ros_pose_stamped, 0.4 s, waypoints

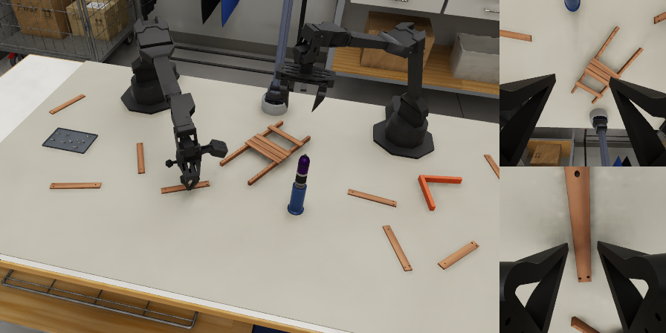R 471 -179 17, 0 -1 -100, -89 -45 0, 36. L 334 107 259, 0 -1 -100, -1 -100 1, 66. Camera 1261 138 887, -72 -12 -69, -21 98 4
right_pose: {position: {x: 0.4711, y: -0.1790, z: 0.0175}, orientation: {x: 0.853, y: -0.522, z: 0.001, w: 0.002}}
right_gripper: {position: 0.0357}
left_pose: {position: {x: 0.3338, y: 0.1066, z: 0.2593}, orientation: {x: 1.000, y: -0.006, z: -0.002, w: 0.003}}
left_gripper: {position: 0.0660}

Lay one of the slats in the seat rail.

right_pose: {position: {x: 0.4707, y: -0.1794, z: 0.0122}, orientation: {x: 0.853, y: -0.522, z: 0.001, w: 0.003}}
right_gripper: {position: 0.0356}
left_pose: {position: {x: 0.3338, y: 0.1066, z: 0.2593}, orientation: {x: 1.000, y: -0.006, z: -0.002, w: 0.002}}
